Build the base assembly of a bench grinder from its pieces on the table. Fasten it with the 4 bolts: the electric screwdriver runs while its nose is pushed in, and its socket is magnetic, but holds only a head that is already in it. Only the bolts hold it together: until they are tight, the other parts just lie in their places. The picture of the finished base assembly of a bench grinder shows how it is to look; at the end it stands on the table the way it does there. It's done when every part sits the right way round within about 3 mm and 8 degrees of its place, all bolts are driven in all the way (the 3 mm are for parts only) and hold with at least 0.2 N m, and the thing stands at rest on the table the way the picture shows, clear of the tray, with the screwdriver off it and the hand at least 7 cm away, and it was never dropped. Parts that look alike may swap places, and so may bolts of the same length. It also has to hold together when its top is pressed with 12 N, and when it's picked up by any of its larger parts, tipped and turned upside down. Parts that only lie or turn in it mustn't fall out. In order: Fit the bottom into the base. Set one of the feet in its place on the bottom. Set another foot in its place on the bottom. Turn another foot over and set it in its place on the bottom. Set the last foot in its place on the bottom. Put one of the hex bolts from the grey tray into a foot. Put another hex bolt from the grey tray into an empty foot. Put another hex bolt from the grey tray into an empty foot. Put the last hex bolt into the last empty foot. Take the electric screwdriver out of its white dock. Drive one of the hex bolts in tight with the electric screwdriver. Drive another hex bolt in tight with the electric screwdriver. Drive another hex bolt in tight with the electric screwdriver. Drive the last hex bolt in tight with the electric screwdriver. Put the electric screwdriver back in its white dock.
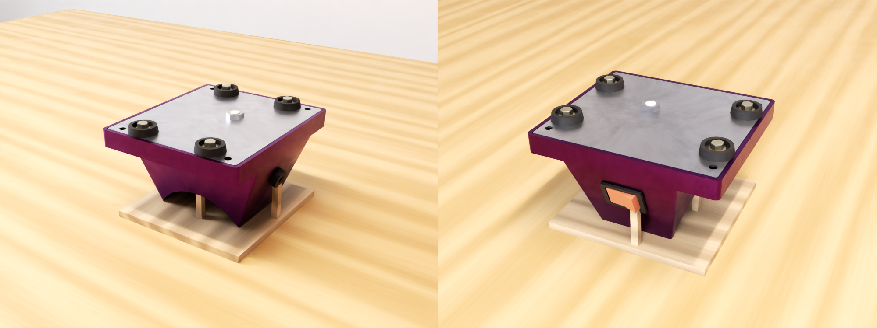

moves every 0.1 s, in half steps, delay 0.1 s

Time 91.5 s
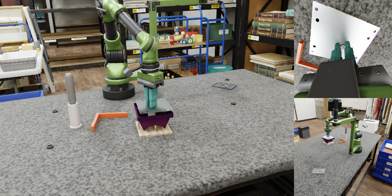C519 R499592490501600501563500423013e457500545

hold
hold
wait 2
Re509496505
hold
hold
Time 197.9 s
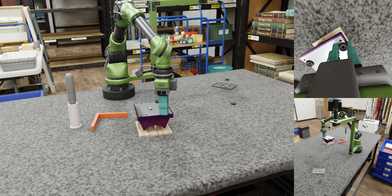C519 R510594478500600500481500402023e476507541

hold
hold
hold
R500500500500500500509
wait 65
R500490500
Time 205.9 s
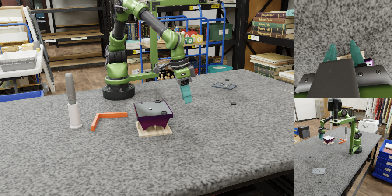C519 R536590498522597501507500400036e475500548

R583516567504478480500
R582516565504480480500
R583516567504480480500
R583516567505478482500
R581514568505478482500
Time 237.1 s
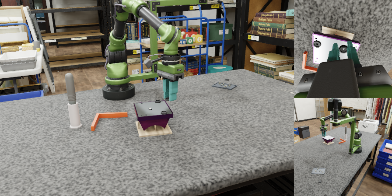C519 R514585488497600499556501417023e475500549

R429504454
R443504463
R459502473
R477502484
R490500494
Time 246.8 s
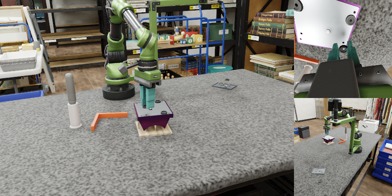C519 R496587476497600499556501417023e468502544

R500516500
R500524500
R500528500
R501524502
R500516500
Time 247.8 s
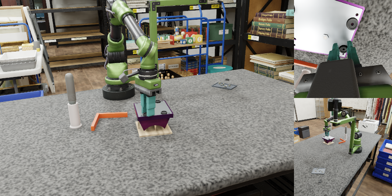C519 R496594476497600499556501417023e468504541

hold
hold
R500500500500500500509
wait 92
R500492500
R500478500500500500504
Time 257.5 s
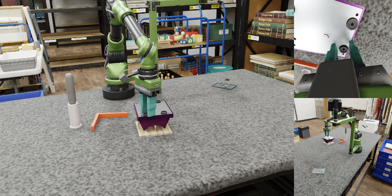C519 R496594476497600499556501417032e468504541

R491462504497498504500
R479448512496496506500
R457446527494494510500
R432452543492494511500
R417458555492492511500
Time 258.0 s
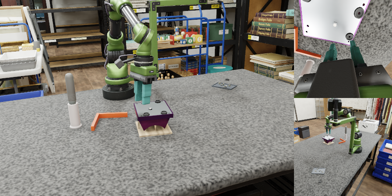C519 R489582480492599494559500419036e467498548

R414462556493492512500
R414464556491492513500
R414464556491492513500
R416464555493492512500
R416464555493492512500
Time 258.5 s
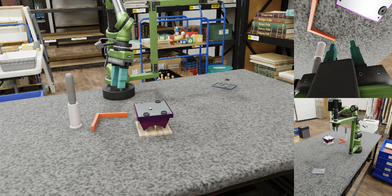C519 R466572495482597485565500424036e460486571

R413462554490492511500
R413462554490492511500
R416462555490494511500
R416462555490494511500
R416462555490492511500
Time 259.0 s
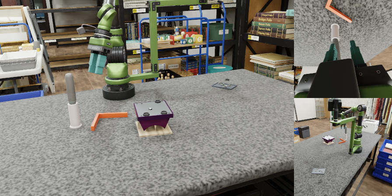C519 R444562510474593474570500429036e458483597

R416464555490492511500
R424466549492494511500
R432470543493494508500
R449476533494496507500
R466486523496498506500
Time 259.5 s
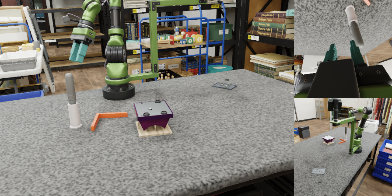C519 R423553524468588464575499434036e459487617

R483492510499498503500
R493496503
hold
hold
Re479502508
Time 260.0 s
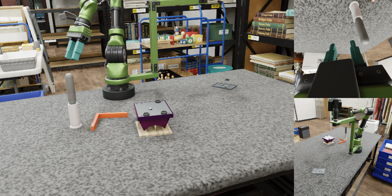C519 R420551526467587463576500435036e459489621

hold
hold
hold
hold
R500500500
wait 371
R506502499
R517502499500502500500
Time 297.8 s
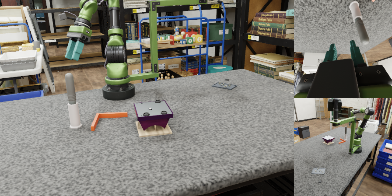C519 R420551526467587463576500434036e457489622

R534504497502504499500
R556506496505506496500
R579510494506506495500
R595512490506508493500
R604514491506510493500
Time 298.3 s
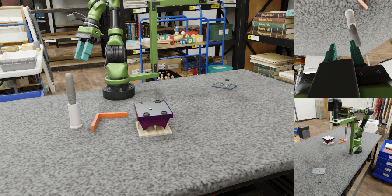C519 R432553525468588466573501432036e457488620

R607512492506510493500
R607514496507508492500
R607514502507508492500
R608514509507508492500
R607514516507510492500
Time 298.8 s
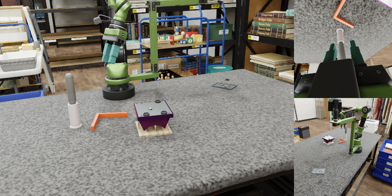C519 R460556523470592474567501425036e457485611

R606514523506510490500
R604514528505508491500
R602514534505508491500
R601514541506510493500
R599514546507510492500
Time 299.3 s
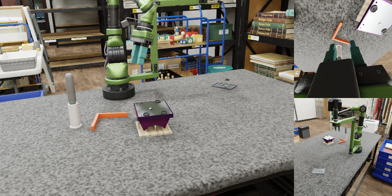C519 R489560530475595481560500420036e459484601

R596514550506508490500
R595514550505508491500
R594512553505510491500
R593512556506510490500
R593514556506508490500
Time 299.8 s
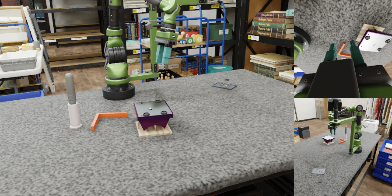C519 R514564543480597488553500415036e463484589

R592514558505508491500
R591514561505510491500
R589514562504510489500
R587512563504508489500
R588512565504508489500
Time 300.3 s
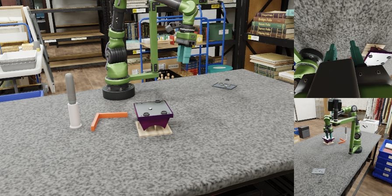C519 R539567559487599494545500411036e474487577

R585512568505510491500
R583514569505510491500
R583514569504508489500
R579512564504508489500
R569510558502508490500
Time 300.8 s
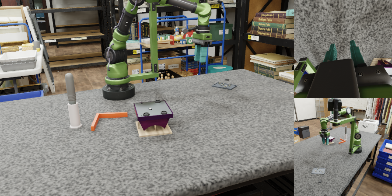C519 R562571578494600498537501407036e490494571

R556508544501506493500
R541506530502504495500
R524504518
hold
hold
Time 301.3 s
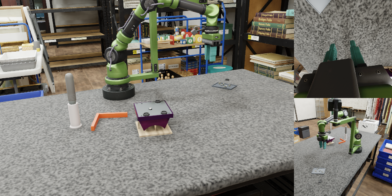C519 R575573589499600500533501406036e501500573

hold
R500500500
Re495488527
hold
hold
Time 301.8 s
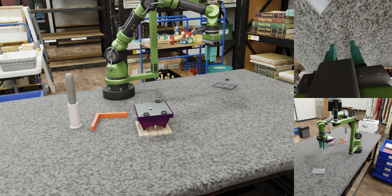C519 R575573589499600500533500406036e500499575

hold
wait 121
R501500502
R507506510500500496500
R517512523503500492500
R529522542505500487500
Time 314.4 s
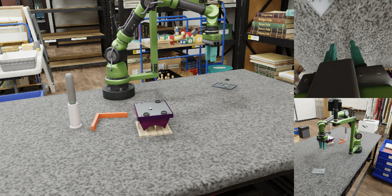C519 R576573590501600500533500406036e500499577

R540530556507502481500
R550538569509500476500
R557542579510500473500
R559544583510500471500
R559544583510500471500
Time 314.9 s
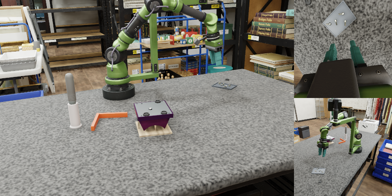C519 R588583608521598507533500405036e506502579

R559544583510500471500
R560544585510500471500
R559542583510500471500
R558540581510500471500
R552536573510500473500
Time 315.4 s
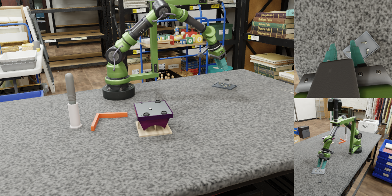C519 R604595630545588516533500406036e515509588

R543530559507500477500
R531520543506500484500
R520512528504500489500
R510506513
hold
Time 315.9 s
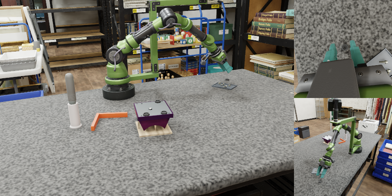C519 R613601642558579520533500406036e523520591

hold
hold
Re502506490
hold
hold
hold
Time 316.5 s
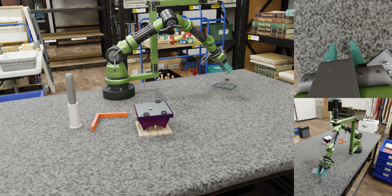C519 R613601642558579520533500406036e524521589

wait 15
R500502500500500500496
R504520500
R508540503
R508544503500500500506
R505538502
R504528503
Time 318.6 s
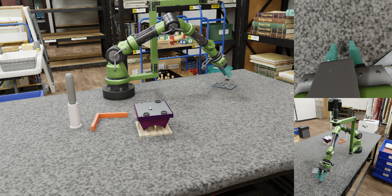C519 R614608643558579520533500406032e526525590

R504518503
R503512501
R502506499500500500497
R500504500
R500502500
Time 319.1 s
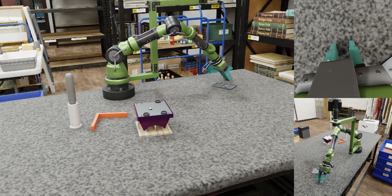C519 R615612643558579520533500406032e528529590

R500500500500500500497
hold
R500500500500500500497
hold
R500500500500500500497
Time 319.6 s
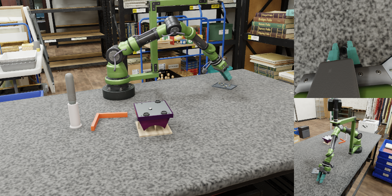C519 R615613643558579520533500406023e528529590

hold
hold
hold
hold
hold
hold
hold
Re502508490
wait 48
R500490500
R500478500
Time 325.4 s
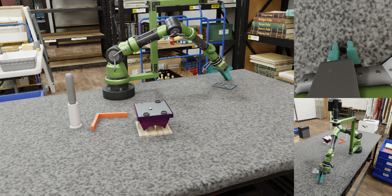C519 R615613643558579520533500406023e528530589

R493462490500508500500
R483450477500518500500
R466446456500526500500
R449454438500530500500
R440460424500534500500
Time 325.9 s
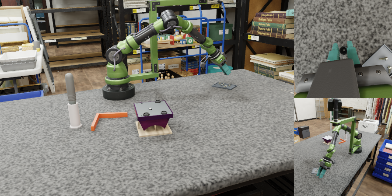C519 R611602638560579513522500402023e523520588

R436462420500534500500
R435464418500534500500
R435466418498534501500
R433470419499534503500
R430474418501534502500
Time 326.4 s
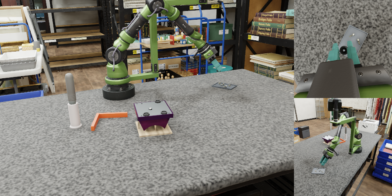C519 R594592617562578495491500400023e506501586

R430478418500534500500
R430480418498536501500
R429484416499536503500
R429486414501534502500
R427490415500534500500
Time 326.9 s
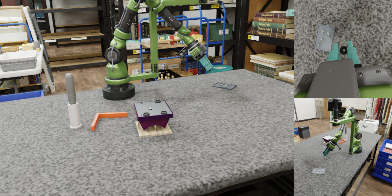C519 R576585595557579476461500408023e488490586

R428494417500534500500
R428496417501534502500
R428498417499534503500
R428498417498534501500
R426500418500536500500
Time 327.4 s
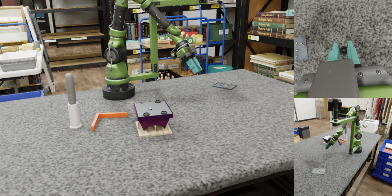C519 R556583573547579460434500424023e473485589

R426500418501534502500
R426502418501534502500
R426502418498534501500
R427500420498534501500
R427500420500534500500
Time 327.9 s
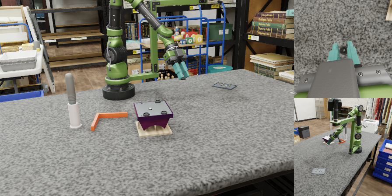C519 R538583553533579449416501446023e464484592

R425502421500534500500
R425500421500534500500
R425500421498534501500
R425502421498534501500
R425502421501534502500
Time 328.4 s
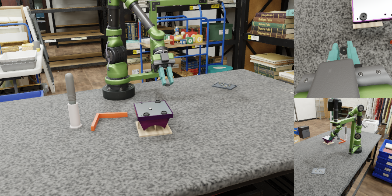C519 R516584530514579440402501478023e461483592

R427502420500534500500
R427502421498534501500
R432502431498530501500
R442500439500526500500
R457500456500520500500
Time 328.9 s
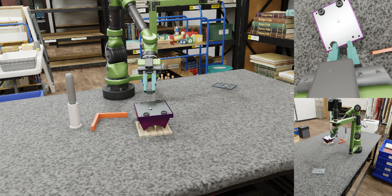C519 R496585509495579439400500508023e463484585

R471500472500514500500
R486498484
hold
hold
R500500500
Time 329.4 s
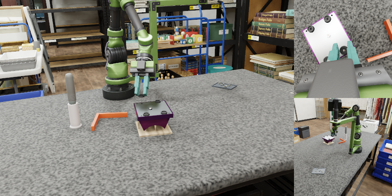C519 R489584502489579440402501519023e464485582

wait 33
R500502500
R500506500
R500512500
R500522500
R501528502
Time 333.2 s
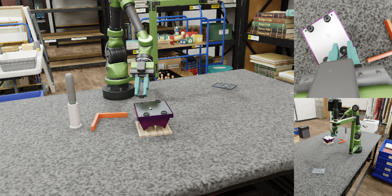C519 R489586502489579440402501519023e465485581

R501526502
R500518500
R500512500
R500506500
hold
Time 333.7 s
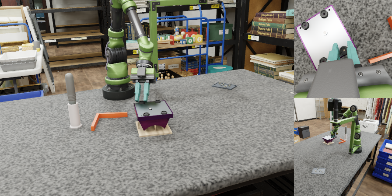C519 R489591502489579440402501519023e468486577

hold
hold
hold
hold
R500500500500500500509
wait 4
